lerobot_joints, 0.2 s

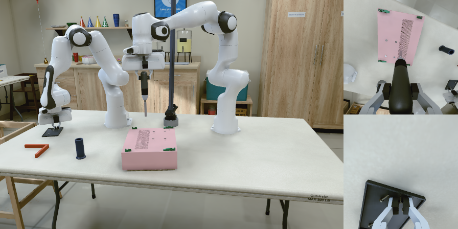R joints -36 24 -23 151 55 12 29, 192 -723 16, 0 0 -100, -64 77 0, 7. L joints 32 3 12 105 -2 72 65, 479 -40 402, 2 1 -100, 35 -94 -1, 32. Camera 1748 316 617, -94 -17 -29, -17 99 -1
{"right_j1.pos": -35.6, "right_j2.pos": 24.4, "right_j3.pos": -22.9, "right_j4.pos": 150.7, "right_j5.pos": 55.0, "right_j6.pos": 11.6, "right_j7.pos": 28.9, "right_grip.pos": 8, "left_j1.pos": 32.3, "left_j2.pos": 3.1, "left_j3.pos": 12.0, "left_j4.pos": 104.5, "left_j5.pos": -2.0, "left_j6.pos": 71.9, "left_j7.pos": 65.2, "left_grip.pos": 40}

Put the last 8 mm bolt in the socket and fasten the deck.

{"right_j1.pos": -35.6, "right_j2.pos": 24.4, "right_j3.pos": -22.9, "right_j4.pos": 150.7, "right_j5.pos": 55.0, "right_j6.pos": 11.6, "right_j7.pos": 28.9, "right_grip.pos": 0, "left_j1.pos": 32.3, "left_j2.pos": 3.1, "left_j3.pos": 12.0, "left_j4.pos": 104.4, "left_j5.pos": -2.0, "left_j6.pos": 72.1, "left_j7.pos": 65.2, "left_grip.pos": 0}
